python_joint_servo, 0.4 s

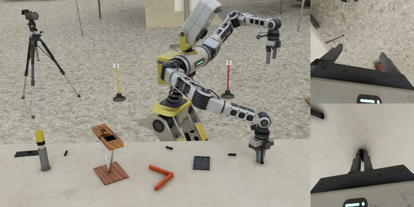R joints 78 32 -100 58 -90 71 -122, 560 -257 14, 0 0 -100, 51 86 0, 10. L joints -20 127 27 97 124 -88 21, 404 367 333, -1 0 -100, 0 100 0, 110. Torso joints 381. Base. Camera 980 -1740 922, -52 77 -38, 84 55 -4
right.servo_j([1.368, 0.551, -1.750, 1.004, -1.567, 1.238, -2.137])
right.gripper.move(0.010)
left.servo_j([-0.351, 2.213, 0.463, 1.690, 2.168, -1.533, 0.367])
left.gripper.move(0.110)
torso.move(0.381)
base.move(0.000, 0.000, 0.000)

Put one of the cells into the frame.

right.servo_j([1.395, 0.566, -1.756, 1.034, -1.559, 1.256, -2.129])
right.gripper.move(0.008)
left.servo_j([-0.352, 2.211, 0.461, 1.694, 2.165, -1.529, 0.369])
torso.move(0.382)
